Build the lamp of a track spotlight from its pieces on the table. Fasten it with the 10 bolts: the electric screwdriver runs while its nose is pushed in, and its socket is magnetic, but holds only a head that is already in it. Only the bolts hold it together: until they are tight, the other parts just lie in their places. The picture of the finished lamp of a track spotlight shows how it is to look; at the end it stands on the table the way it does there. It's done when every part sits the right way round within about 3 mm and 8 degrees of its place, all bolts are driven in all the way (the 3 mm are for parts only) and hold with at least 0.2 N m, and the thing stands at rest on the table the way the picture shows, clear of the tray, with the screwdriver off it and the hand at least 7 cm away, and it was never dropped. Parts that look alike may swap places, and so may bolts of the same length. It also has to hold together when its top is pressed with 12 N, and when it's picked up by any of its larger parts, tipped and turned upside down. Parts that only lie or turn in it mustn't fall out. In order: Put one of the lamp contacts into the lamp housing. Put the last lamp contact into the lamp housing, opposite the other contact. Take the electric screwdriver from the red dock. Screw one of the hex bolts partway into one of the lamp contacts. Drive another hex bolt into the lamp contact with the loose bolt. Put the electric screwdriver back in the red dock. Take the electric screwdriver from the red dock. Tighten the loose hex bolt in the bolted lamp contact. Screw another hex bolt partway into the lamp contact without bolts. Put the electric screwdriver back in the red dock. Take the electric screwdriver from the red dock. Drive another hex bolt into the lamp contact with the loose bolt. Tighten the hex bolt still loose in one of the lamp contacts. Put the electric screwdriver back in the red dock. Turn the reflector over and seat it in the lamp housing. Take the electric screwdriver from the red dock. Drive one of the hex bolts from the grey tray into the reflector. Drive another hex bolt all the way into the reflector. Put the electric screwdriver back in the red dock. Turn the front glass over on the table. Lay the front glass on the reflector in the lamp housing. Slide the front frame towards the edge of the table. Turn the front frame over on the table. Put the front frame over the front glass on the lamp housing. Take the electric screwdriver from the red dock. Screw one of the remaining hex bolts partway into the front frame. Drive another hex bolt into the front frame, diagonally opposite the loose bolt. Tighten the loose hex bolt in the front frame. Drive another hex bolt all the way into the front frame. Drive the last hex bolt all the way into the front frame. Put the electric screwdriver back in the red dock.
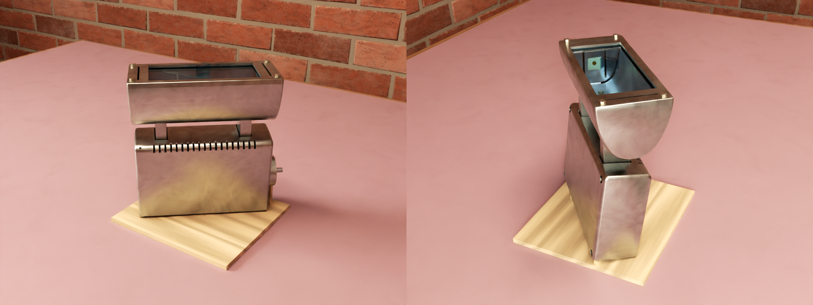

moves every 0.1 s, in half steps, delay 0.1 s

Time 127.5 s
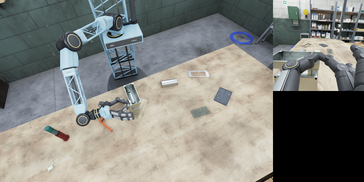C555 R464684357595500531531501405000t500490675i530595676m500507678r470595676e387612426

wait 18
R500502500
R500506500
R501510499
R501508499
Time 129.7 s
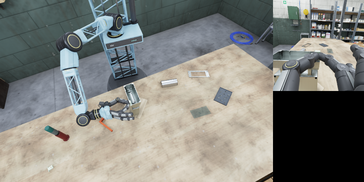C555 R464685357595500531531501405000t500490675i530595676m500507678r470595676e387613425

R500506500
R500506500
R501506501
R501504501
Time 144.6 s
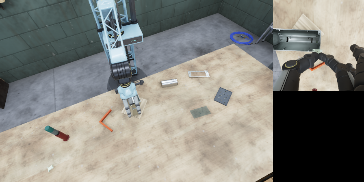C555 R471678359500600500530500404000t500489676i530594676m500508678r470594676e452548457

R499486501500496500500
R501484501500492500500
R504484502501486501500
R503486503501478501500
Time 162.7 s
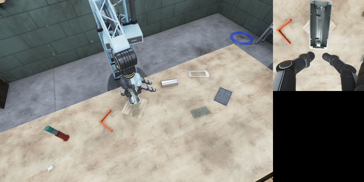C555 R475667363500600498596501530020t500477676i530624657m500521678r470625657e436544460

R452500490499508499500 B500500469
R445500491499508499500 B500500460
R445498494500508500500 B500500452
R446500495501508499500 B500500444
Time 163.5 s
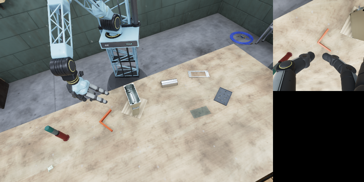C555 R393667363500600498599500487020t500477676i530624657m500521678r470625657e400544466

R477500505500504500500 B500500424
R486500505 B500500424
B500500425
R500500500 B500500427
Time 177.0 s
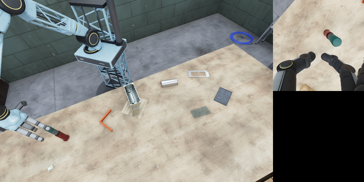C555 R326675317499600499592500462008t500482674i530620661m500513675r470621661e346552416

R508570435500522500500i500506495r500507494
R510572431500524500500m500508504
R508572427500524500500t500498501
R508572427499524501500
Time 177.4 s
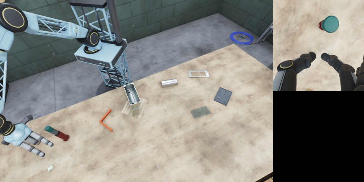C555 R328690302500600500584500446015t500480675i530624658m500518678r470623658e347568400

R508574430497524500500
R510574431497524500500m500499500
R508574432499522501500
R512570437499520501500
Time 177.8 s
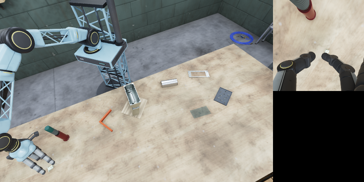C555 R330706287500600500573500432016t500480676i530624657m500518678r470625657e349586386

R509566445497518500500
R506558456497516500500t500501500
R504550466499512501500
R504540475499506501500
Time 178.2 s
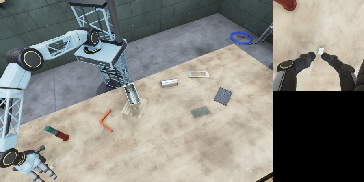C555 R332720276500600501564500423015t500480676i530624657m500518678r470625657e352603378

R500530486497504500500
R500520494
R500512497
R500506500
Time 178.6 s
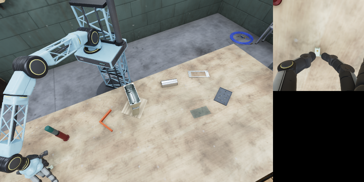C555 R332726273500600500561500421014t500480675i530624657m500518678r470625657e352608376

hold
hold
hold
hold
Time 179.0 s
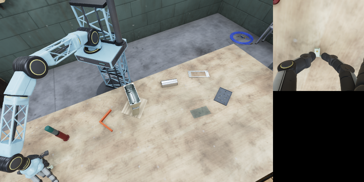C555 R332727273500600500561500421014t500480675i530624657m500518678r470625657e352608376

R500500500
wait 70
R500502500
R499508501
R499514501
R500518503501502501500
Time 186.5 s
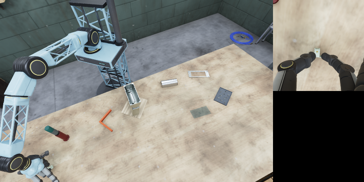C555 R332728273500600500561500421014t500480675i530624657m500518678r470625657e352609376

R500516503
R500512500
R499506501
hold
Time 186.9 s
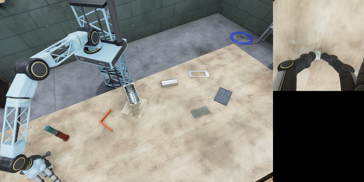C555 R332731274500600500561501421014t500480675i530624657m500518678r470625657e352611375

R500500500
hold
hold
hold
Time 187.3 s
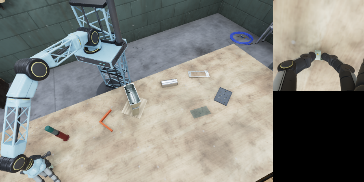C555 R332731274500600500561500421014t500480675i530624657m500518678r470625657e352611375

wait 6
Rm500498500
Rt500504501m500494500
hold
Rt500505500m500494500
Rt500506500m500494500
Rt500506500m500494500
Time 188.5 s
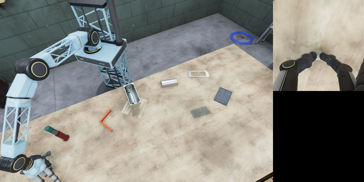C555 R332731274500600500561500421004t500484676i530624657m500512678r470625657e352611375

Rt500505500
Rt500503499m500495498
Rt500511495i500497502m500483492r500497502
Rt500518491i500494505m500473485r500494505
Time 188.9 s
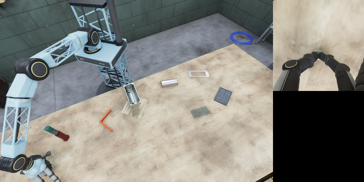C555 R332731274500600500561500421000t500488676i530624657m500508679r470625657e352611375

Rt500525487i500492506m500464477r500492506
Rt500524487i500492506r500492506
Ri500492506m500464477r500492506
Ri500492505r500492505
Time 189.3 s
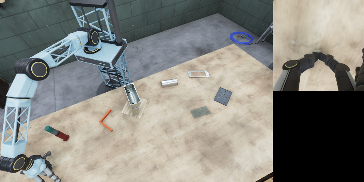C555 R332731274500600500561500421000t500490675i530615664m500507678r470616664e352611375

Ri500492505r500492505
Ri500492505r500492505
Ri500492505r500492505
Ri500492505r500492505
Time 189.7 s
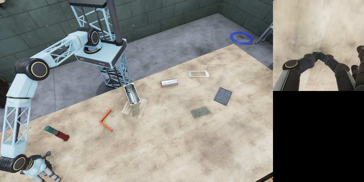C555 R332731274500600500561500421000t500490675i530606670m500507678r470606670e352611375

Ri500491504r500491504
Ri500493503r500492504
Ri500495502
hold
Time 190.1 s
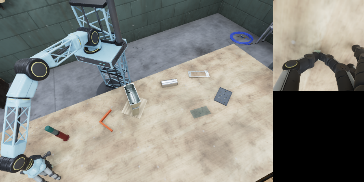C555 R332731274500600500561500421000t500490675i530596675m500507678r470596675e352611375

hold
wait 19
R500498500
R500496500
R500490500
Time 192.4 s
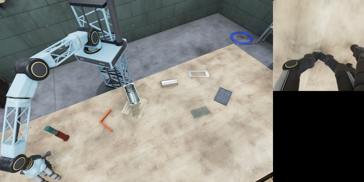C555 R332731274500600500561500421000t500490675i530595676m500507678r470595676e352610375

R500480500
R501468501
R504456502500500497500
R513446502502500496500
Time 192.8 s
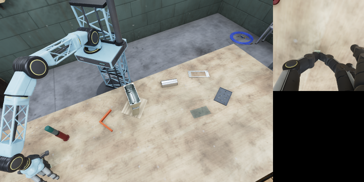C555 R332725274500600500561500421000t500490675i530595676m500507678r470595676e352606377

R523436504503502494500
R534432507505504490500
R544428509505504487500
R556432513506504483500
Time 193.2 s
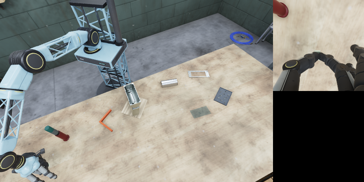C555 R339710275507600502559498419000t500490675i530595676m500507678r470595676e353598379

R569436515509504481500
R573442517511506479500
R576446520509506478500
R580448524511506476500
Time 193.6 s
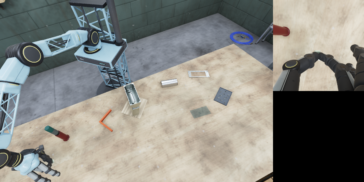C555 R355697279521598507555494417000t500490675i530595676m500507678r470595676e354591382

R583448527512506475500
R584452528511508473500
R582452530511508473500
R581454534511506473500
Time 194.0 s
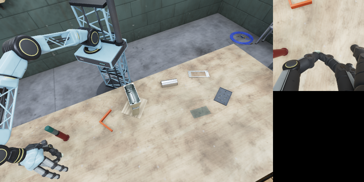C555 R373686285538592513550491414000t500490675i530595676m500507678r470595676e354585385

R582458535514506474500
R582462538514506474500
R582464541512506472500
R581466542512506472500
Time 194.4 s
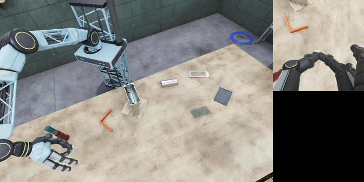C555 R392677293555582518544490411000t500490675i530595676m500507678r470595676e353580389

R580470545512506472500
R582474547514506474500
R580476551515506472500
R580478554514506471500
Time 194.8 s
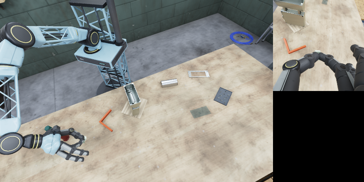C555 R410671303570568522538491408000t500490675i530595676m500507678r470595676e350575392

R579484558514506471500
R576486561514504471500
R577490562514504471500
R574496565515504472500
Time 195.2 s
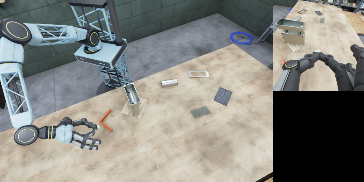C555 R427668316583550525533492406000t500490675i530595676m500507678r470595676e346574395

R574502568515504472500m500464478
R571506570514502471500
R568510573512502472500
R565516573514502474500
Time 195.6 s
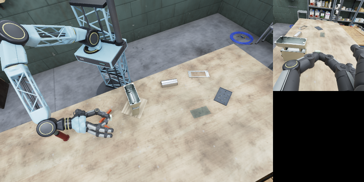C555 R443668331591530528530496405000t500490675i530595676m500507678r470595676e340577396

R564522574514500474500e477544484
R560528573512500475500
R554530570511500476500
R544532562509500481500
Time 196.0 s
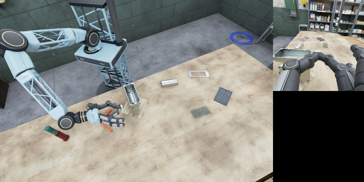C555 R456673347595511530530499405000t500490675i530595676m500507678r470595676e335588392

R536536551508498485500
R530536541506498489500
R523532528503500492500
R515526516502500496500
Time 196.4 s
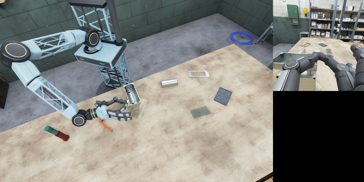C555 R463680356595501530530500405000t500490675i530595676m500507678r470595676e332599388

R508522509
R506516503
R504510502500500500500
hold
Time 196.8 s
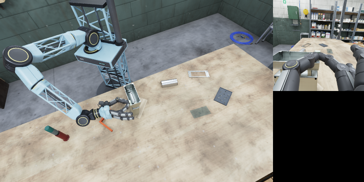C555 R465684357595500531531500405000t500490675i530595676m500507678r470595676e333603386

hold
hold
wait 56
R500502500
R500504500
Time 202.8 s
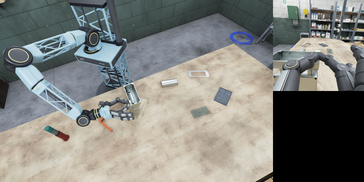C555 R465684357595500531531500405000t500490675i530595676m500507678r470595676e333603386

R501508501
R501508501
R500508500
R500508500
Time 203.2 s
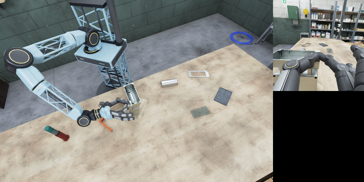C555 R465686357595500531531500405000t500490675i530595676m500507678r470595676e333604385

R501506501
R501506501
hold
R500498500
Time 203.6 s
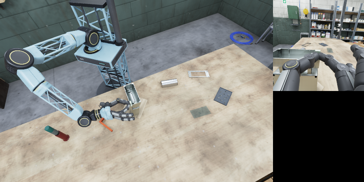C555 R465687357595500531531500405000t500490675i530595676m500507678r470595676e333605385

R500498500
hold
hold
hold
hold
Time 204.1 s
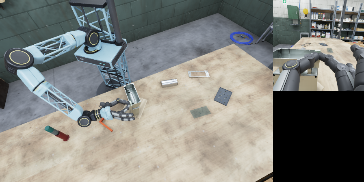C555 R465686357595500531531500405000t500490675i530595676m500507678r470595676e333605385

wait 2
Rt500517491i500506497m500472484r500506497
Rt500505497i500519489m500490494r500517491
Rt500496500i500522487m500504499r500522487
Rt500495500i500521486m500507500r500520487
Ri500515489r500514489
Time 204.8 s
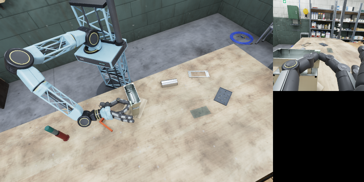C555 R465686357595500531531500405000t500488675i530616664m500510677r470615665e333605385

Rt500497501r500509492
hold
hold
hold
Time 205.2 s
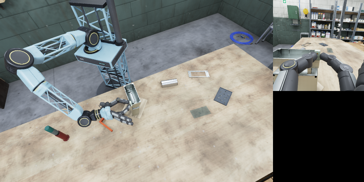C555 R465686357595500531531500405006t500485676i530625657m500514678r470624657e333605385

hold
hold
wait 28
R496498498t500499500
R492498497
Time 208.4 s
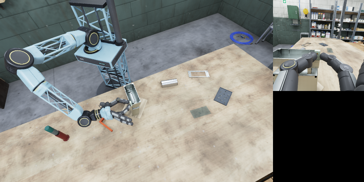C555 R465686357595500531531500405006t500484676i530625657m500514678r470624657e333605385

R489496497m500501500
R485494495t500499500
R479494492
R476492492493496501500t500498500m500502500
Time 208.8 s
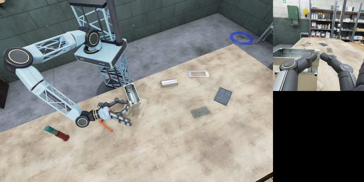C555 R461685356595500531531500405008t500483676i530625657m500514678r470624657e332604386

R479490492487492504500t500499500m500501500
R486488494480488505500t500498500m500502500
R490488495474486505500m500501500
R496486498467480506500
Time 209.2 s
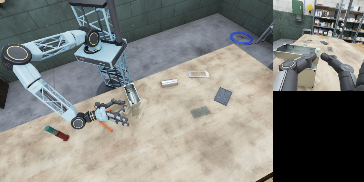C555 R458683355592508537538488408011t500482676i530625657m500516678r470624657e333598387

R501486499460476507500
R508486500454472507500
R510488502452470507500
R510486502452468507500
